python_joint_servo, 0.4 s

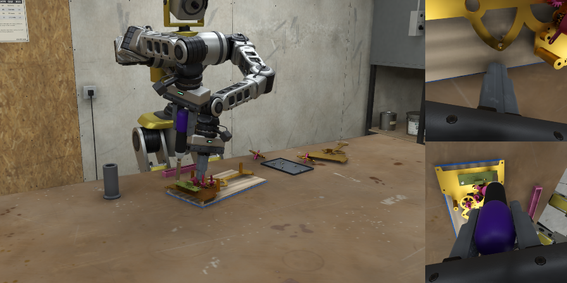R joints 99 15 -118 27 -59 104 71, 561 -248 198, -31 4 -95, -84 -48 26, 34. L joints 71 -10 -93 58 -106 68 69, 456 -149 19, 7 -21 -98, -1 -98 21, 0. Torso joints 374. Base. Camera 1568 -702 450, -85 46 -25, 47 88 -1
right.servo_j([1.721, 0.263, -2.056, 0.466, -1.023, 1.816, 1.237])
right.gripper.move(0.034)
left.servo_j([1.242, -0.172, -1.615, 1.004, -1.844, 1.193, 1.201])
left.gripper.move(0.000)
torso.move(0.374)
base.move(0.000, 0.000, 0.000)

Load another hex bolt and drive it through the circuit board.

right.servo_j([1.709, 0.240, -2.057, 0.412, -1.025, 1.833, 1.211])
right.gripper.move(0.000)
left.servo_j([1.212, -0.183, -1.630, 0.961, -1.847, 1.173, 1.179])
torso.move(0.373)
